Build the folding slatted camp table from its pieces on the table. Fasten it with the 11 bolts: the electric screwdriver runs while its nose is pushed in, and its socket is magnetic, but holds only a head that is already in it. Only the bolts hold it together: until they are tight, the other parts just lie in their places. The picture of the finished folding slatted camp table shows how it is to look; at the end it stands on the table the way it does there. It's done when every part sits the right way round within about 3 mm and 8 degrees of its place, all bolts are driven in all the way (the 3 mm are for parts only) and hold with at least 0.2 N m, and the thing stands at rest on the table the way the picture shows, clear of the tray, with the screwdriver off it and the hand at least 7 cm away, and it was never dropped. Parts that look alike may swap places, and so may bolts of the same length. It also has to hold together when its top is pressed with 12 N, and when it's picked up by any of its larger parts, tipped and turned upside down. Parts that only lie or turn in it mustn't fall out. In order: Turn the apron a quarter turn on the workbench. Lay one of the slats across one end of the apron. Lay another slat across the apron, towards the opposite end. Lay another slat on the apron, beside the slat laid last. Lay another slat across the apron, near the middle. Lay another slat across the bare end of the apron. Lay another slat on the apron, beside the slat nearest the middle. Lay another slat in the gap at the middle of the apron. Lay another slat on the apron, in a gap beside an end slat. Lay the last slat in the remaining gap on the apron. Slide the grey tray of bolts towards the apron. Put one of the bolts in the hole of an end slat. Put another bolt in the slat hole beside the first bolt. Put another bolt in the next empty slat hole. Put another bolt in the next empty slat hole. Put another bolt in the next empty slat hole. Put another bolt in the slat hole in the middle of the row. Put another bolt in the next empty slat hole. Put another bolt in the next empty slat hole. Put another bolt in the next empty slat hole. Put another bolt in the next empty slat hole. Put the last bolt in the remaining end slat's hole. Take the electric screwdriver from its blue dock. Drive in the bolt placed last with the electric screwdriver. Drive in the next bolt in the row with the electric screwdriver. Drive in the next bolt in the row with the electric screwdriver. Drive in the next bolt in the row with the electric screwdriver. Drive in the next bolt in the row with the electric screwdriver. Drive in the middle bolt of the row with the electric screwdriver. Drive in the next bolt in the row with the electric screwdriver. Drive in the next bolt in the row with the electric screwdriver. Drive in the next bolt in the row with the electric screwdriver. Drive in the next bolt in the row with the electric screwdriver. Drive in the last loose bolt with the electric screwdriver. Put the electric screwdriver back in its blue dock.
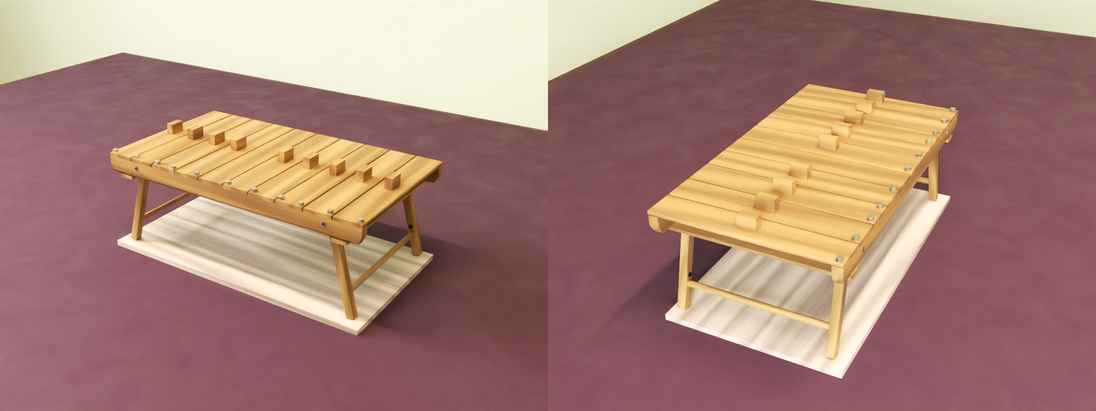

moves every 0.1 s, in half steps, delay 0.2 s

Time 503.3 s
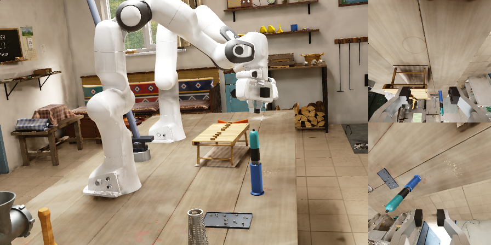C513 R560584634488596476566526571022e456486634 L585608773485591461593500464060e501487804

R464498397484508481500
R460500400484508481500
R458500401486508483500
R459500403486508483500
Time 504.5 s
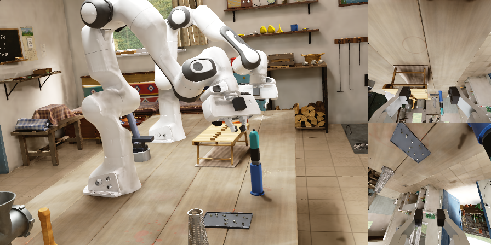C513 R535584567520582446586512550022e436482632 L585608773485591461593500464060e501487804

R459506404490506480500
R466524419490506484500
R474546436494504489500
R483576461496502493500
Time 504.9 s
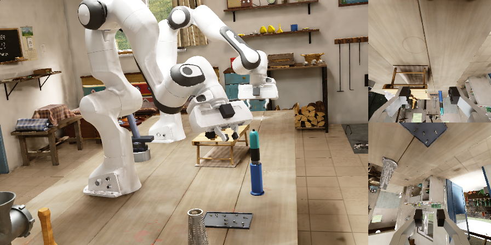C513 R527584547529574439589503546022e437482626 L585608773485591461593500464060e501487804

R491596479 L500500500
R499608494498500500500
R500608500
R500608502
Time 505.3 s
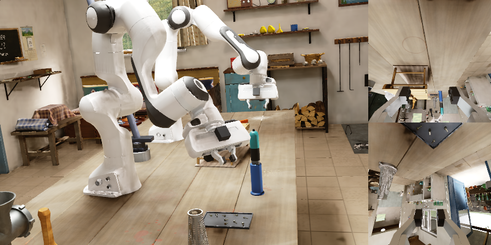C513 R524601540532571437590499544022e447486614 L585608773485591461593500464060e501487804

R498608500
R500602500
R500594502
R500570502
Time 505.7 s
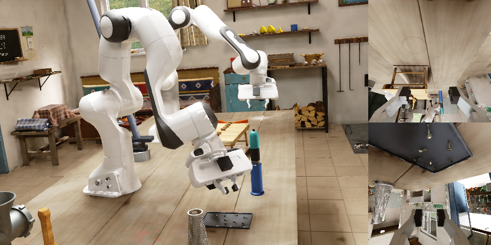C513 R524624539532570436590500544022e459494603 L585608773485591461593500464060e501487804

R498544502
R500518500
hold
R500500500
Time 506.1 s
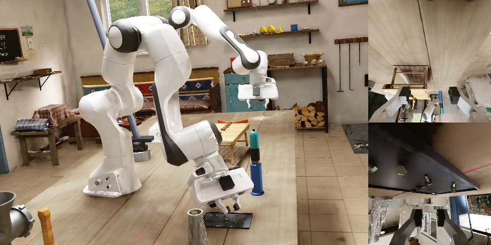C513 R524636540532570436590500544022e466502595 L585608773485591461593500464060e501487804

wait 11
R500500500500500500489
R503506495500498500500
R506514490500496500500
R506522490500494500500
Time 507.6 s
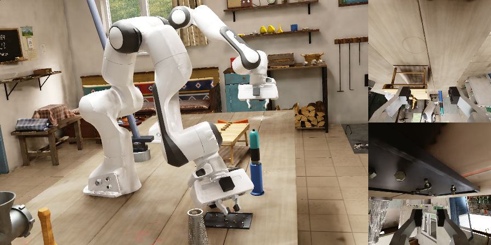C513 R524637540532570436589500545021e466503595 L585608773485591461593500464060e501487804

R505524495
R503522497
R502514500
R500508500
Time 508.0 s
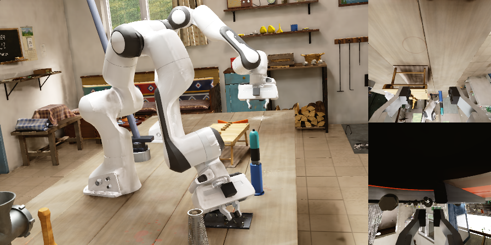C513 R526642538534570437588500547011e468506592 L585608773485591461593500464060e501487804

R500504500
R500506500
R500506500
R500506500
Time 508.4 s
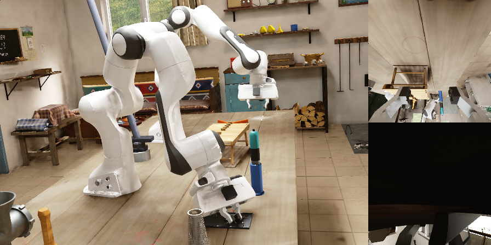C513 R526644538534570437588500547011e469507591 L585608773485591461593500464060e501487804

R500506500500500500489
hold
hold
hold
hold
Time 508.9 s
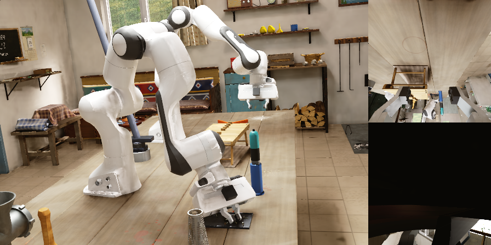C513 R526644538534570437588500547006e469508591 L585608773485591461593500464060e501487804

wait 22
R498504502
R498494502
R498476502
R502446500
R502422500
R500406500
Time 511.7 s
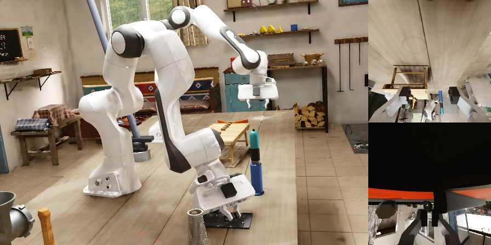C513 R526640538534570437588500547006e468506592 L585608773485591461593500464060e501487804

R498398498
R500394498
R502392500
R502394500
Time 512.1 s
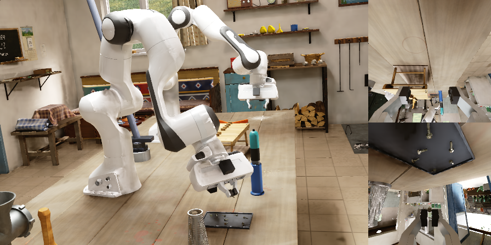C513 R525620538534570437588500547006e460496601 L585608773485591461593500464060e502487804

R500396500
R501400506502498502500
R505406513502498502500
R511424534503498505500
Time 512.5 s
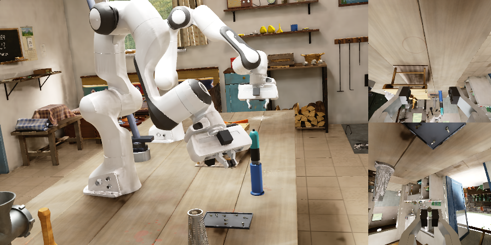C513 R525598538533571437588501547006e450488612 L585608773485591461593500464060e502487804

R514446556506498511500
R517472580508496517500
R520490594510494518500
R522500604510494520500
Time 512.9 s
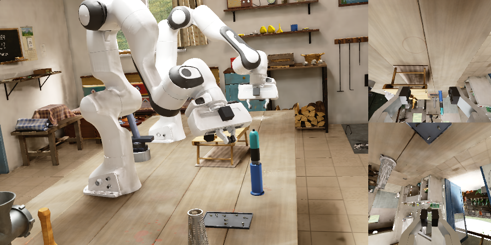C513 R527584547529575441587504549006e439483623 L585608773485591461593500464060e502487804

R522500604513494522500
R522500604513492522500
R522500604514492519500
R524500603514492519500
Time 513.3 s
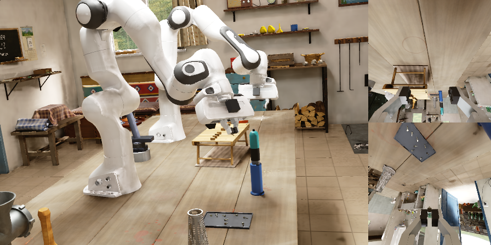C513 R532584568520584449583513554006e433482631 L585608773485591461593500464060e501487804

R524502603514492519500
R526500601514494519500
R526500601514492519500
R524500601514492519500
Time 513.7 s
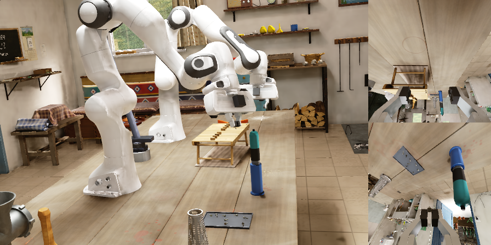C513 R537584590511590458578519560006e431481635 L585608773485591461593500464060e501487804

R524500601514492519500
R524500601514492519500
R524502601516492519500
R522502602516492517500
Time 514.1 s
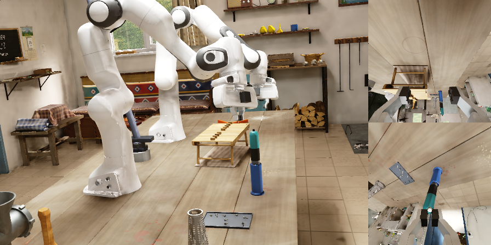C513 R542584612500595468571523567006e435482636 L585608773485591461593500464060e501487804

R522502602516492517500
R524500603516492517500
R527500605518492519500
R525500605518492517500
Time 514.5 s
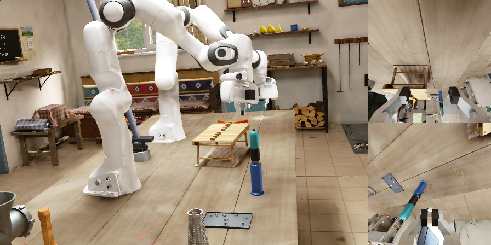C513 R546584631490597477565524572006e442483636 L585608773485591461593500464060e501487804

R524502601518492517500
R524506601518492517500
R523510599518492517500
R523516599517492515500
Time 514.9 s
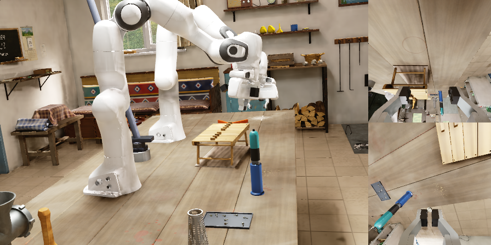C513 R551584655478597489556522580006e453485638 L585608773485591461593500464060e501487804

R523522597517492515500
R521530598519492514500
R521536596519492514500
R520542594517492513500e569548508
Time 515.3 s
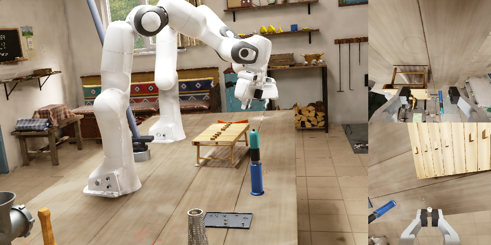C513 R556588677467594499549518586006e466491640 L585608773485591461593500464060e501487804

R520546592517494513500
R521548590519494512500
R523550589519494510500
R521550590517494511500
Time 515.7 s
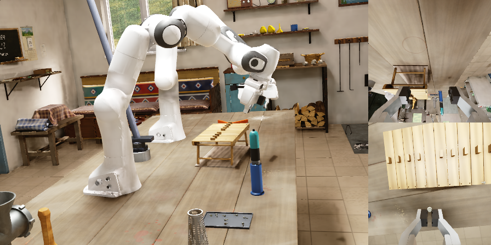C513 R560596696457590509542511590006e481501643 L585608773485591461593500464060e501487804

R518550584517496511500
R509552572514496509500
R499548553511498506500
R491538533
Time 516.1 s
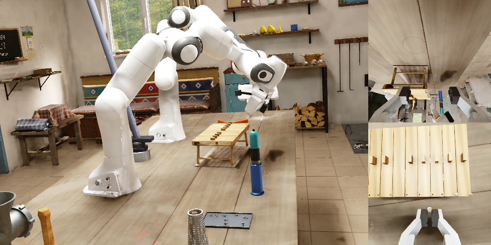C513 R564605713450585517538504592006e494516648 L585608773485591461593500464060e501487804

R491526514502500500500
R493512506
hold
R500500498
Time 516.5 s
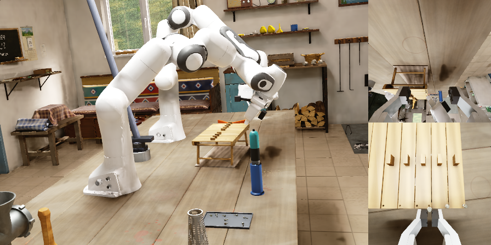C513 R563614721447583520537501593006e497523650 L585608773485591461593500464060e501487804

hold
hold
hold
hold
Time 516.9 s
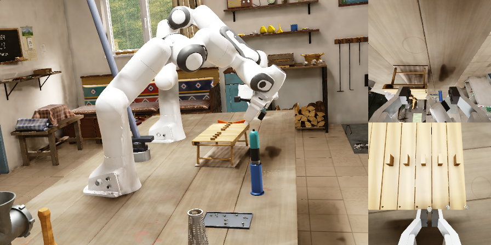C513 R562614721448583520537501593006e497523650 L585608773485591461593500464060e501487804

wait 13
R500500500502500500500
R502502500502502500500
R502506498502504498500
R500508498
R500506500
R500504500
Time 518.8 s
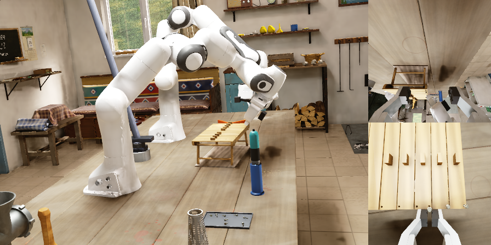C513 R563614721448583521538500593006e497522650 L585608773485591461593500464060e501487804

R500506500
R500506500
R500506500
R500506500
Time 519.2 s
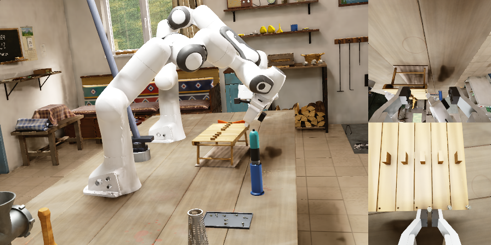C513 R562616720449583522538499592006e497522650 L585608773485591461593500464060e501487804

R500506500
hold
hold
hold
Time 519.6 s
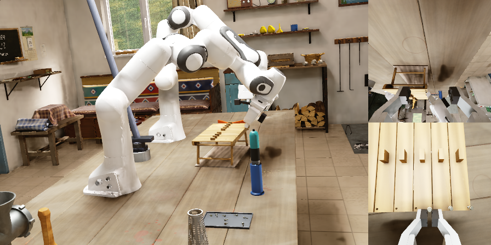C513 R562617720449583522538499592006e498523650 L585608773485591461593500464060e501487804

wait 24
R500500500502500500514
R500500500502500500505
hold
hold
hold
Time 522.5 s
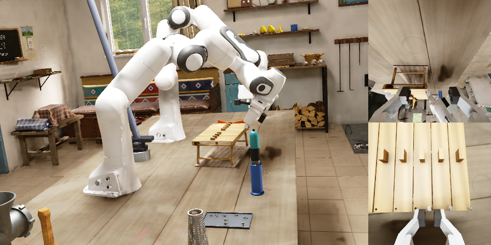C513 R563617720449583523538498592020e498523649 L585608773485591461593500464060e501487804

hold
R502496500
R505488497
R510474488498502500511
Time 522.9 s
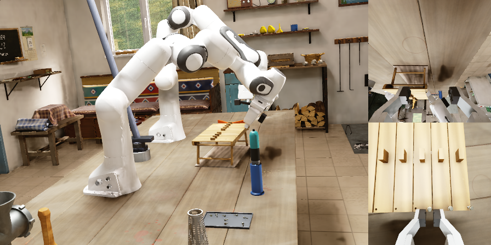C513 R563617720449583523538498592011e498523649 L585608773485591461593500464060e501487804

R510458469494504499500
R506446450487506499500
R495444429483508498500
R484446417479510496500
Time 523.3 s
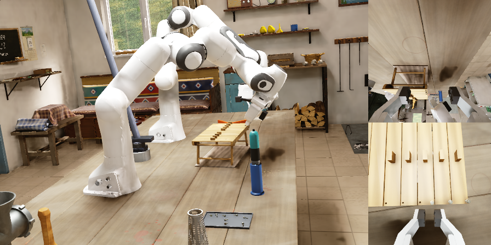C513 R564614719449583522539499592014e496521648 L585608773485591461593500464060e501487804

R481444410476512495500
R481444412476512495500
R482448408476512495500
R484452405476514495500
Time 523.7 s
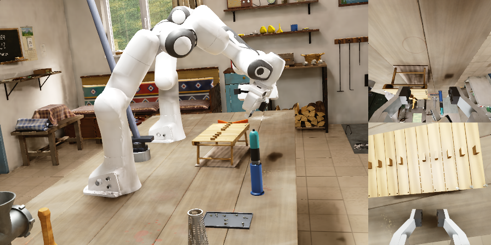C513 R562601701453587513546512588022e488508644 L585608773485591461593500464060e502487804

R481456404476514495500
R481460402476514495500
R481466400476512493500
R482474397476514493500
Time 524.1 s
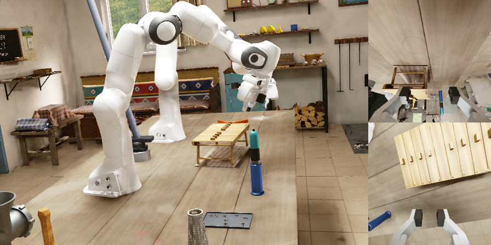C513 R558591682458591503556523580022e476497640 L585608773485591461593500464060e502487804

R482482396476514491500
R480488396476514491500
R480492396475514489500
R479498394475516489500
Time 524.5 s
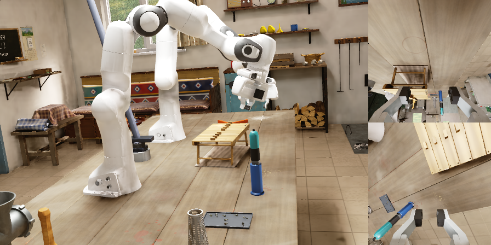C513 R554585660463592491565533568022e465490638 L585608773485591461593500464060e502487804

R479500394475516489500
R480500396477514489500
R480500396477514487500
R479500394477514487500
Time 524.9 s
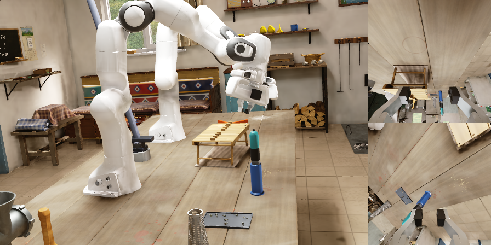C513 R549584638468593479575538554022e457487636 L585608773485591461593500464060e502487804

R482500396477514487500
R482500396479514486500
R482498396478514484500
R480498396478514484500
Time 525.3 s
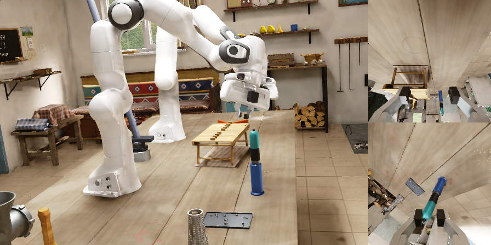C513 R545584616474591467584538539022e450484634 L585608773485591461593500464060e502487804

R479498394478514482500
R479500394478514482500
R479498394478514482500
R478500396480514482500
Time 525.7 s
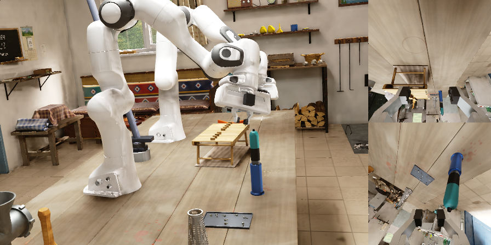C513 R541584594480588456591533524022e446483632 L585608773485591461593500464060e501487804

R478500396480512482500
R480502396480512482500
R482500396479512480500
R482500396479512480500
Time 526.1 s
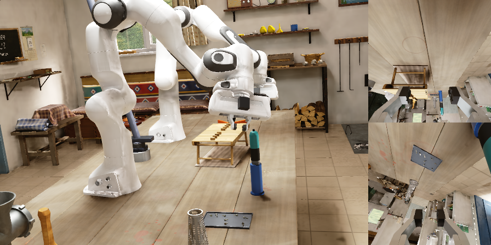C513 R537584574486583447596524511022e444483629 L585608773485591461593500464060e501487804

R482502397481512479500
R483512403482510481500
R485534421486508485500
R491560447489504488500
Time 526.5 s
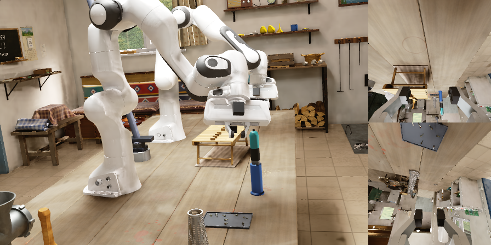C513 R533584552491576436599511500022e445484624 L585608773485591461593500464060e501487804

R498586470
R502602489498500498500
R502610498
R500610500
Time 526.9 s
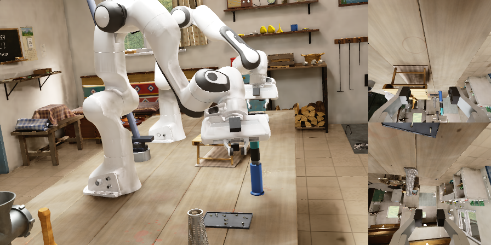C513 R530595537496571430600500494022e453487617 L585608773485591461593500464060e501487804

R500610500
R498606500
R500600502
R500584502
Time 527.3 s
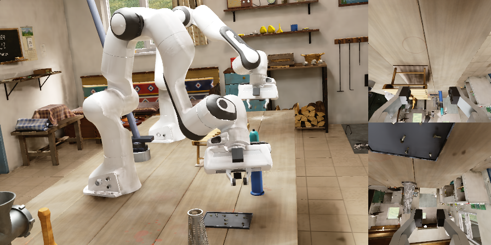C513 R530615537495571430600500493022e467496609 L585608773485591461593500464060e501487804

R500560502
R500534500
hold
R500504500
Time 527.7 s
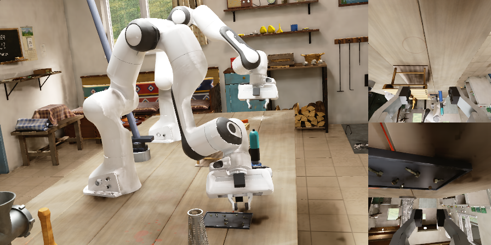C513 R530636537495571430600500494022e477505604 L585608773485591461593500464060e501487804

hold
hold
hold
hold
